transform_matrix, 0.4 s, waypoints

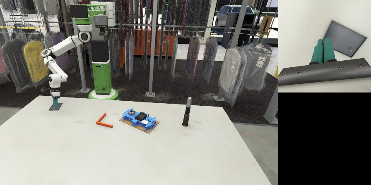R 752 -162 49, 16 -11 -98, -73 -68 -4, 6. Base. Camera 1905 609 810, -88 -6 -46, -8 100 2
matrix: 0.665 -0.729 0.160 0.752 -0.722 -0.683 -0.109 -0.162 0.189 -0.043 -0.981 0.049; gripper: 0.006
base: 0.000 0.000 0.000

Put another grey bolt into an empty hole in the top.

matrix: 0.206 -0.970 0.126 0.772 -0.975 -0.215 -0.056 -0.085 0.081 -0.111 -0.990 0.061; gripper: 0.000
